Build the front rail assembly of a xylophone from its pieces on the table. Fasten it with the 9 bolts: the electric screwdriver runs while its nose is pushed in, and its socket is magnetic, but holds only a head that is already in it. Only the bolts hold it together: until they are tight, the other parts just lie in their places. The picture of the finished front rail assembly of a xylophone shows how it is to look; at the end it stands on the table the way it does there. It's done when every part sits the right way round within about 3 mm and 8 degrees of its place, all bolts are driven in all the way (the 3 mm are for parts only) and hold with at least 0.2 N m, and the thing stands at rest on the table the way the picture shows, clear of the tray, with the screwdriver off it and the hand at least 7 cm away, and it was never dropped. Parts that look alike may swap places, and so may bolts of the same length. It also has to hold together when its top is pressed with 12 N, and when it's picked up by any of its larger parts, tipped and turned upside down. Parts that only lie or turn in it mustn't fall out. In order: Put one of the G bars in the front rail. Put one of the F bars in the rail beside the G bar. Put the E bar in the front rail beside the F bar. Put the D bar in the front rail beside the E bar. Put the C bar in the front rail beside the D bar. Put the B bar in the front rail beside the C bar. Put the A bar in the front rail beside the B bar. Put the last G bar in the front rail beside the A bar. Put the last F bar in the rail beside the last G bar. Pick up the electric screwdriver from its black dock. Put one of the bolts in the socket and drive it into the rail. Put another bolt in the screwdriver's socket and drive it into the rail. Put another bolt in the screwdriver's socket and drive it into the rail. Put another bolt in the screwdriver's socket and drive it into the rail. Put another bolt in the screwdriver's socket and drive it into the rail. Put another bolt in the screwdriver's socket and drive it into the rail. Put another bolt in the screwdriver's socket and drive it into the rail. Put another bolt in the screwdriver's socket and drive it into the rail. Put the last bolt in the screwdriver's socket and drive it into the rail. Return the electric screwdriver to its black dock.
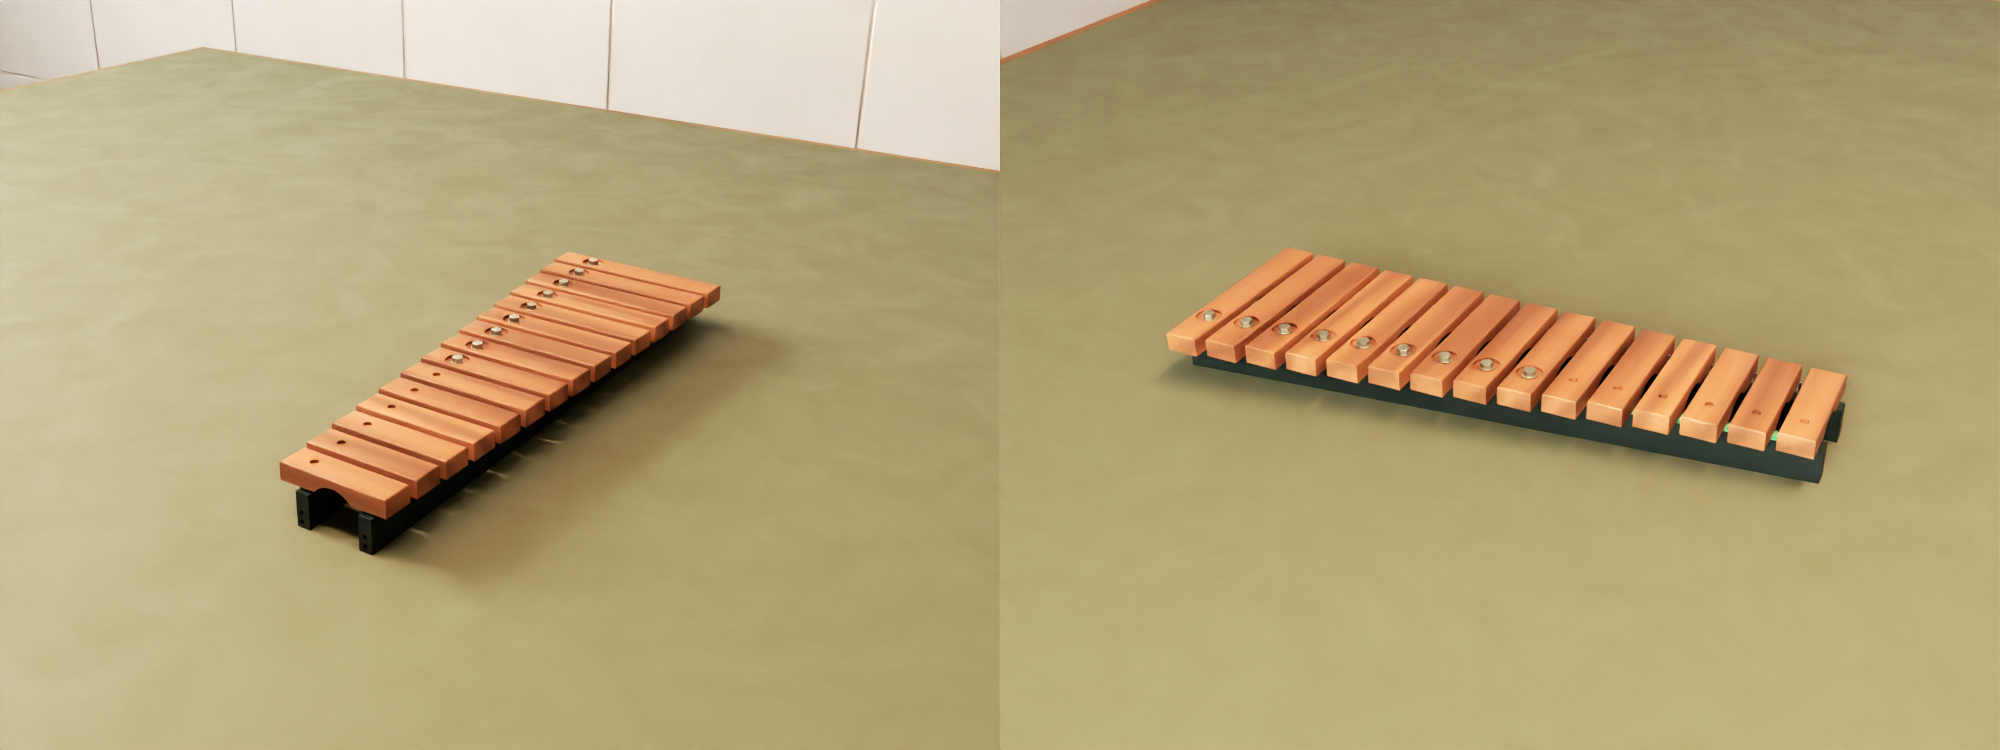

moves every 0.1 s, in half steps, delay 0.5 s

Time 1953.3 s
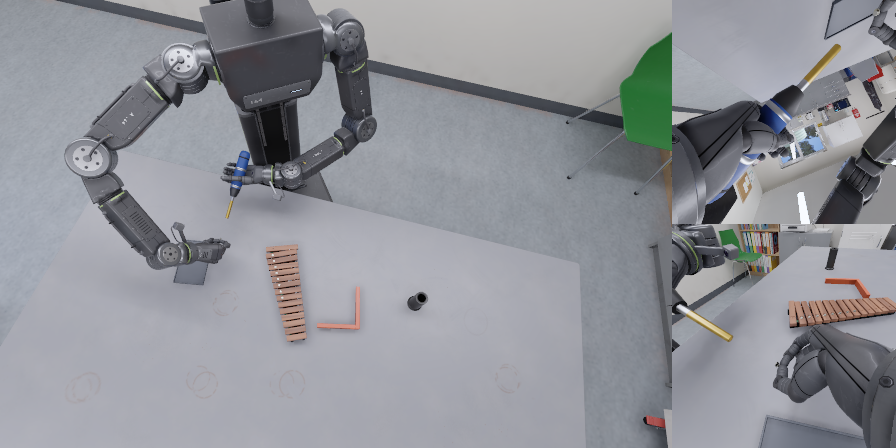C567 R422765344502577563597514479000t515535590i516545591m506537555r492535549l482534545e365682365 L428735385423439479564427477000t519452602i517442603m503463605r490458600l476455591e533737441

L492508477503496503500
hold
L497502495
R500496502
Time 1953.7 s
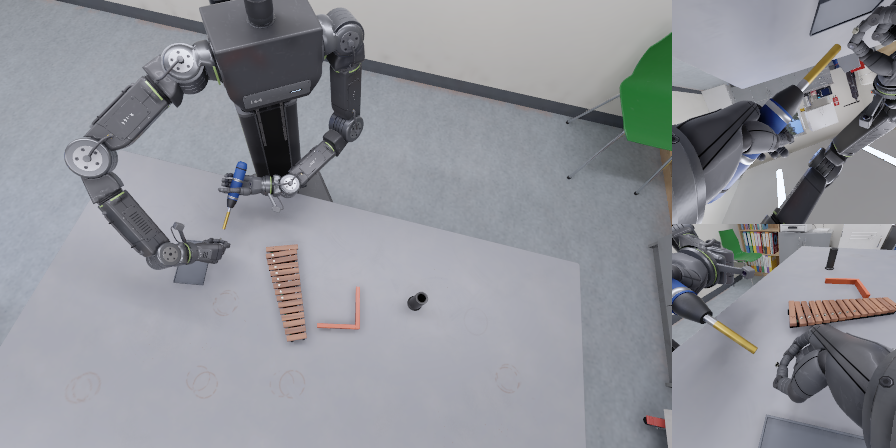C567 R422765344502577563597514479000t515535590i516545591m506537555r492535549l482534545e365682365 L428736375437430467577442475000t519452602i517442603m503463605r490458600l476455591e522739442

hold
hold
hold
hold
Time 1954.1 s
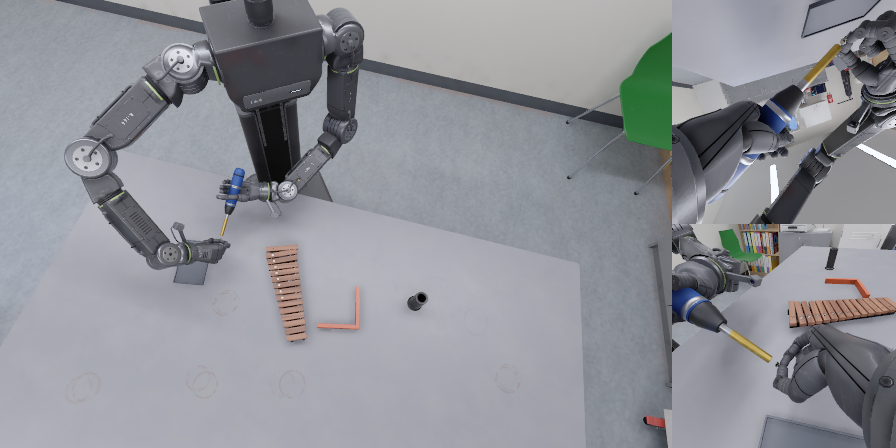C567 R422765344502577563597514479000t515535590i516545591m506537555r492535549l482534545e365682365 L427737370440429464580444476000t519452602i517442603m503463605r490458600l476455591e517739441

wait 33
L500496502
L500496500
L499498496
hold
L499498496
hold
hold
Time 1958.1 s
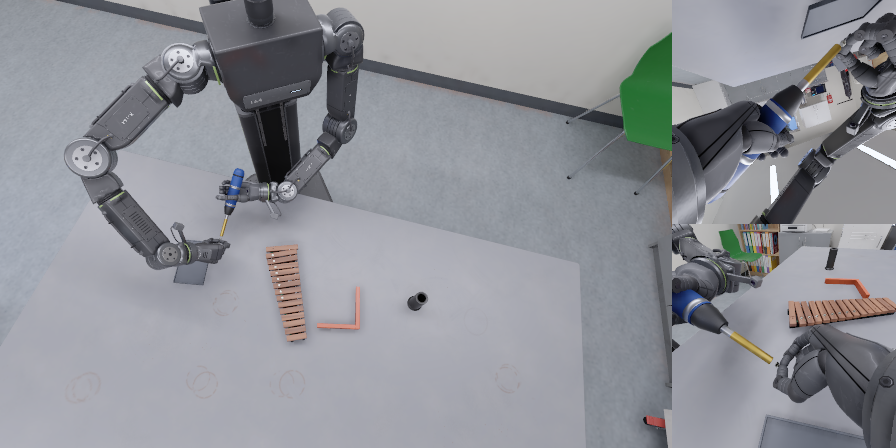C567 R422765343502577563597514479000t515535590i516545591m506537555r492535549l482534545e365682365 L427737370439429464580444476000t519452602i517442603m503463605r490458600l476455591e517739440

hold
hold
hold
hold
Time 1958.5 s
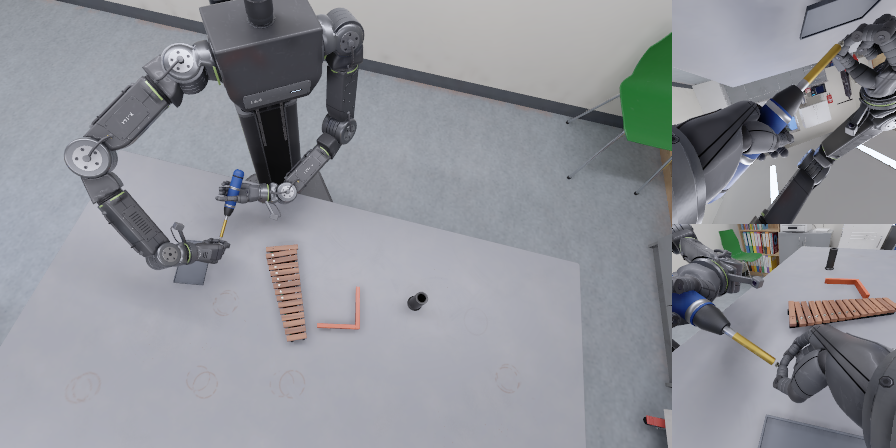C567 R422765343502577563597514479000t515535590i516545591m506537555r492535549l482534545e365682365 L427737369439429464580444476000t519452602i517442603m503463605r490458600l476455591e516739440

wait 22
L501498504
L500498502
L500500500
hold
L498500499
hold
L498498500500500502500
L502498500502494510500
Rt501503499 L505498497506490517500t499483491e479504514
L505498497506490515500
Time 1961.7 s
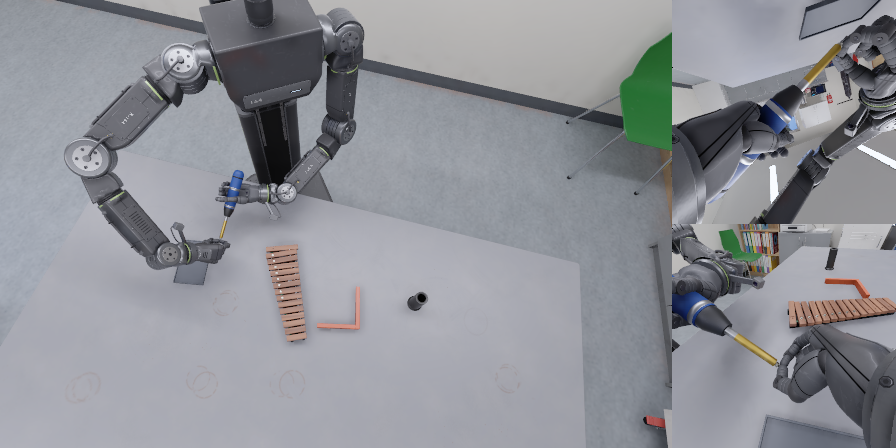C567 R422765343502577563597514479000t515535590i516545591m506537555r492535549l482534545e365682365 L427738369439429464580444476000t519452602i517442603m503463605r490458600l476455591e516739439

Le497500497
L499498502499502496500t500483491
L495500503496510483500m501503499
L493500504492516475500
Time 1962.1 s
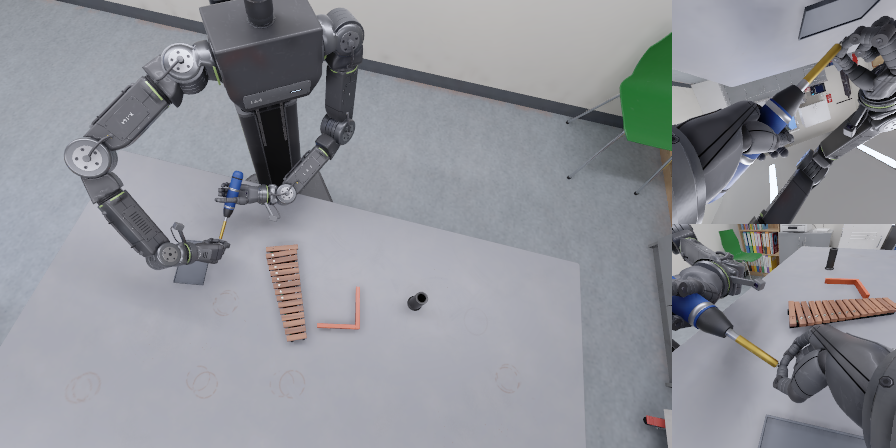C567 R422765343502577563597514479000t515534590i516545591m506537555r492535549l482534545e365682365 L427738368441428463581446476000t519452602i517442603m503463605r490458600l476455591e514739439

L493498504491516471500
L495498503493512479500m501505497
L499498502
L502498501501498504500
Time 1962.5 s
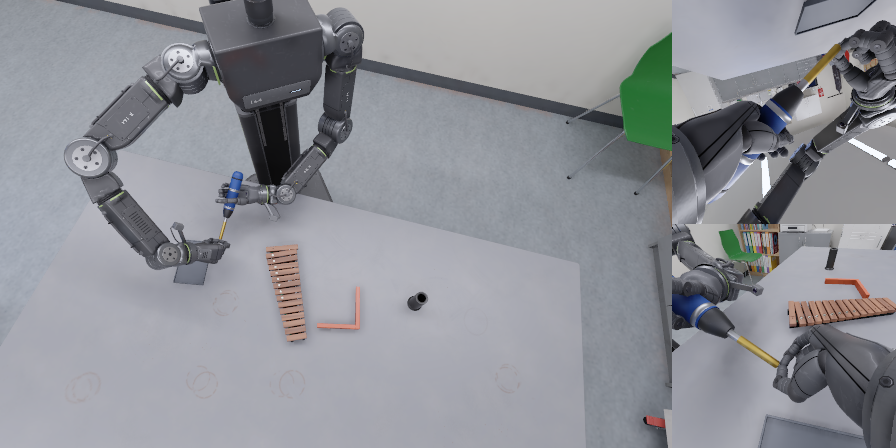C567 R422765343503577563597514479000t515535590i516545591m506537555r492535549l482534545e365682365 L427738367447425459585452479000t519452602i517442603m503463605r490458600l476455591e513739440

L504496501504492515500
L504494501504490517500m501503499
L505494503
L504492509501498504500
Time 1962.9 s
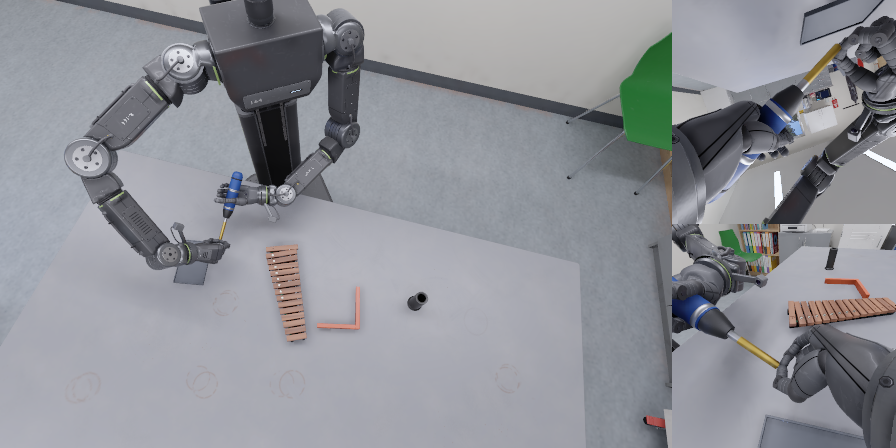C567 R422765343502577563597514479000t515534591i516545591m506537555r492535549l482534545e365682365 L425739368434433468575439474000t519452602i517442603m503462605r490458600l476455591e519737434

Rt501503498 L505490513m500506497
Lm500507496
hold
Lm500506497
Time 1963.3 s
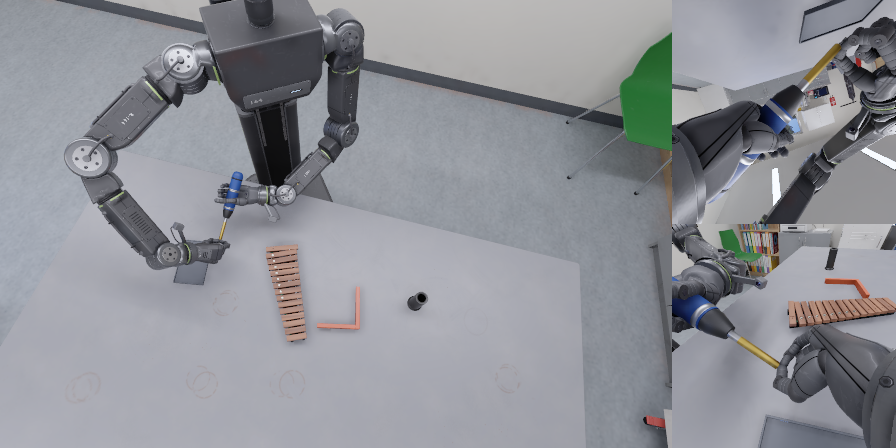C567 R422765343502577563597514479000t515534591i516545591m506537555r492535549l482534545e365682365 L426738368438430465578443475000t519452602i517442603m504463604r490458600l476455591e517738436

Ri500497499 Lm500503499
Lt501483491m500502500
Lm500503499
Lm501502499
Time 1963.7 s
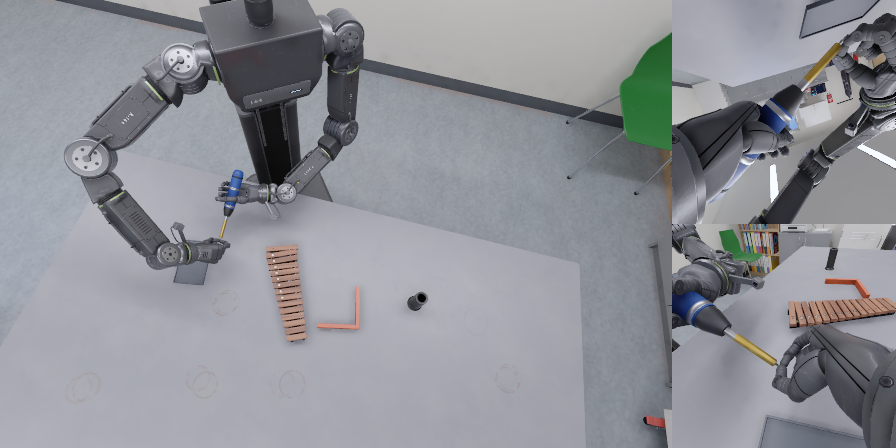C567 R422765343502577563597514479000t516534591i516545591m506537555r492535549l482534545e365682365 L427737369440429464580445476000t519452602i517442603m504463605r490458600l476455591e518739438

Lm501503499
hold
Lm501505498
Lt500483491m501506497
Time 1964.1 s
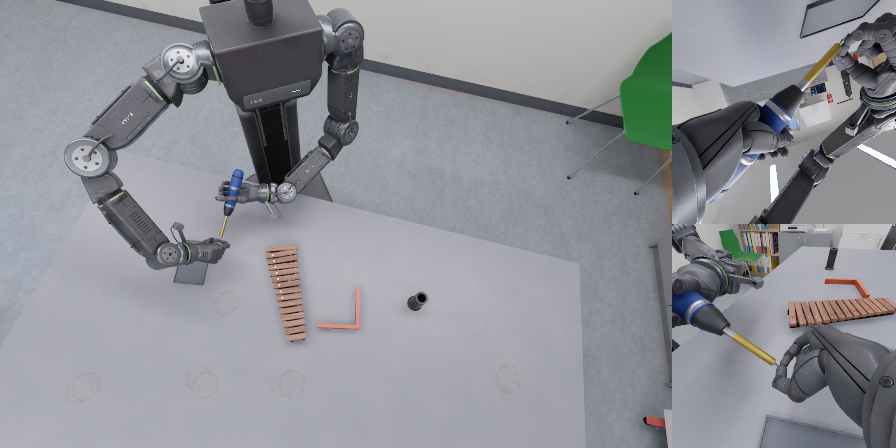C567 R422765343502577563597514479000t516534591i516545591m506537555r492535549l482534545e365682365 L427737369440429464580445476000t519452602i517442603m503463604r490458600l476455591e518739438

hold
Lm500507496l501501500
hold
Rt499503498
Lm499508495
Lm499509495
Lm499508496l501501499
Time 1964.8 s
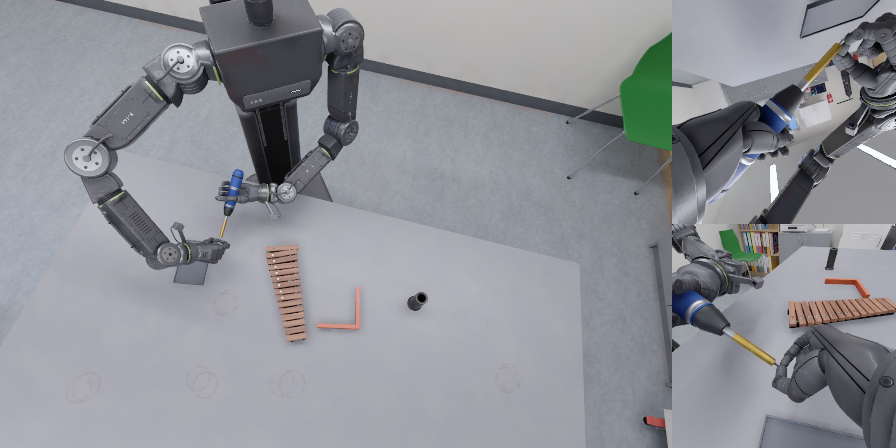C567 R422765343502577563597514479000t516534590i516545591m506537555r492535549l482534545e365682365 L427737369440429464580445476000t519452602i517442603m504462605r490458600l476455591e518739438

Lm500502500
Li500508498m500500501
Lm500502500
Lm500505497
